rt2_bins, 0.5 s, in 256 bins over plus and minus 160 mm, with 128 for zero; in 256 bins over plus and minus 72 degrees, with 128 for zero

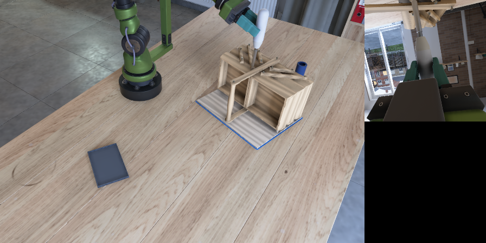R 387 147 1074, 91 -1 -42, 2 100 0, 33. Camera 708 -728 1533, -41 59 -69, 82 57 1

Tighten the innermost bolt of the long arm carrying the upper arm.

0 128 128 128 128 128 128 255
